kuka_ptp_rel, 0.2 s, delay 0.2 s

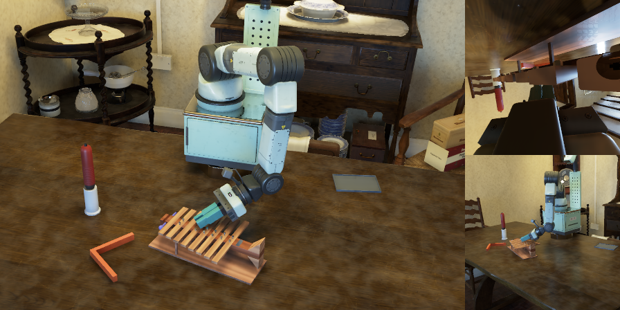R joints -39 65 -5 117 -90 60 -2, 425 17 78, 52 -73 -44, 80 60 -6, 6. Camera 1684 339 1072, -84 -16 -51, -21 98 4

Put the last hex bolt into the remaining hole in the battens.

PTP_REL {A1 -0.66, A2 1.00, A3 -0.18, A4 -0.54, A5 0.46, A6 1.22, A7 0.42}
GRIP(0.0)
